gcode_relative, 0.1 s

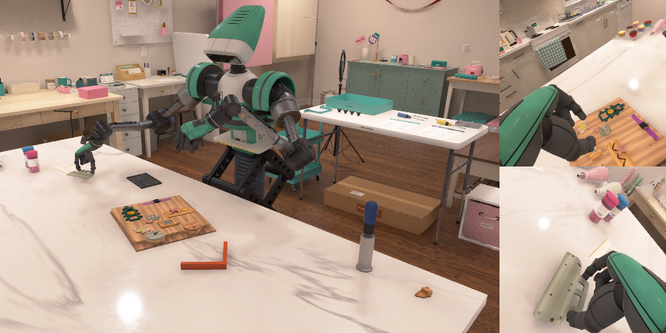R 551 -437 37, 0 1 -100, 37 -93 -1, 35, tips 15 13 125, 15 81 125, 6 45 63, -10 43 56, -22 42 51. L 515 208 270, -1 -39 -92, -90 41 -17, 16, tips 15 -25 125, 15 -69 126, 6 -43 74, -10 -40 66, -21 -39 60. Base. Camera 1406 1309 713, -70 -63 -34, -68 74 2

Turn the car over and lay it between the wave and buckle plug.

T1 G91 G1 X-0.8 Y3.6 Z11.8 A0.9 B-0.5 C0.0 S19.9
T2 G91 G1 X-2.8 Y-12.0 Z-0.7 A-3.9 B-1.8 C-3.6 S15.5
T2 M100 (thumb) 0.1 -1.0 0.0
